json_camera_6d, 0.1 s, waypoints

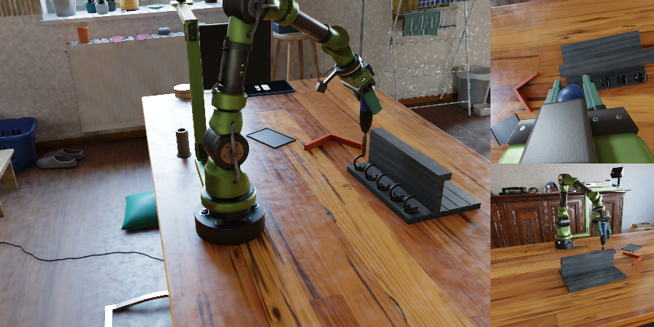R 340 -156 1389, 54 68 50, 30 40 -87, 40. Camera 1447, -4 -90 -44
{"arm": {"position": [0.340, -0.156, 1.389], "rotation": [0.788, -0.615, -0.006, 0.302, 0.396, -0.867], "gripper": 0.040}}

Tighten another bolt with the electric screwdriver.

{"arm": {"position": [0.340, -0.137, 1.396], "rotation": [0.789, -0.614, -0.006, 0.301, 0.395, -0.868], "gripper": 0.000}}
